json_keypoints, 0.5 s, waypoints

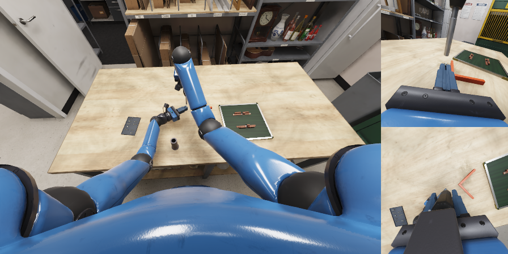R 681 -8 271, 34 -6 -94, -17 -99 0, 37. L 670 -1 82, 50 -86 -6, -87 -50 -1, 2. Base. Camera 99 -4 773, 52 -3 -86, -6 -100 0
{"right": {"points": [641.1, -1.1, 383.9, 686.3, 19.9, 271.1, 676.5, -36.6, 271.2]}, "left": {"points": [609.6, 102.2, 89.7, 660.3, -6.8, 82.0, 679.1, 4.1, 82.1]}, "base": [0.0, 0.0, 0.000]}

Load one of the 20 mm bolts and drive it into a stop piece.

{"right": {"points": [638.4, -0.1, 366.5, 682.9, 15.7, 253.7, 674.9, -30.8, 253.9]}, "left": {"points": [609.3, 102.2, 89.9, 660.7, -6.4, 82.2, 678.2, 3.7, 82.4]}, "base": [0.0, 0.2, 0.000]}
